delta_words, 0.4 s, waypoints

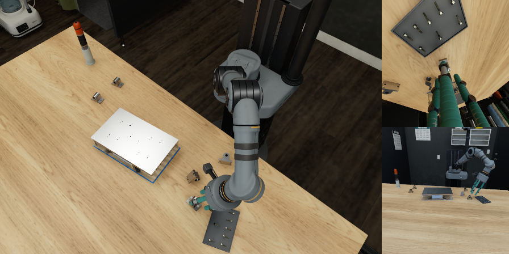R 36 1006 379, -37 91 20, -24 12 -96, 48. Base. Camera 1080, 0 83 56, 100 0 0

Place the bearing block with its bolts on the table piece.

R left 3 away 15 tipnear 18 ccw 3 tipright 9 B500500500
